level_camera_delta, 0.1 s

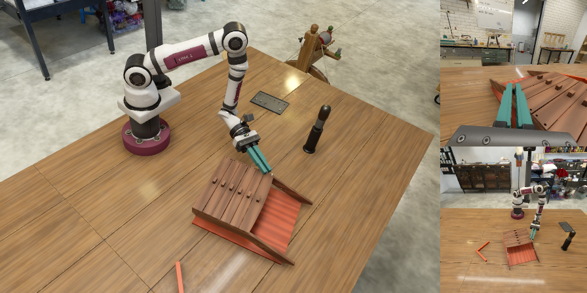R 207 741 624, 50 18 -85, -86 1 -51, 6. Camera 829, 6 72 69, 100 -8 0

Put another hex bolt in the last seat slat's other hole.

R500501500500500500515
